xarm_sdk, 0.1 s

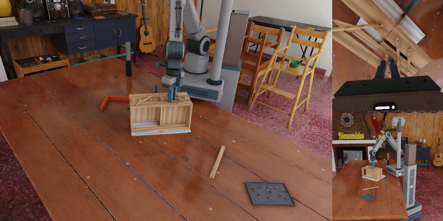R 77 482 164, 0 0 -100, -31 -95 0, 14. Base. Camera -159 1408 679, 23 -82 -52, -95 -30 4
arm.set_servo_cartesian([77.4, 482.0, 163.9, 180.0, -0.1, -17.9])
arm.set_gripper_position(110)
base.move(0.0, 0.0, 0.0)

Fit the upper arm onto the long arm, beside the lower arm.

arm.set_servo_cartesian([77.9, 481.7, 172.2, 180.0, -0.2, -18.2])
arm.set_gripper_position(164)
